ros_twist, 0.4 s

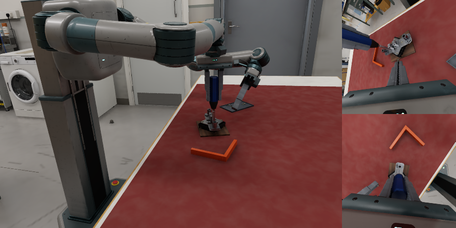R 552 12 156, 0 0 -100, -95 -30 0, 34. L 633 116 81, -36 -60 -71, -18 79 -58, 3. Base. Camera 672 -957 488, -28 88 -38, 96 27 -6

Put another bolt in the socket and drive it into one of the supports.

right_twist: {linear: {x: 0.000, y: 0.000, z: 0.000}, angular: {x: 0.00, y: 0.00, z: 0.00}}
right_gripper: {position: 0.024}
left_twist: {linear: {x: -0.019, y: -0.096, z: -0.013}, angular: {x: 0.17, y: 0.75, z: 0.67}}
left_gripper: {position: 0.000}
cmd_vel: {linear: {x: 0.000, y: 0.000}, angular: {z: 0.000}}
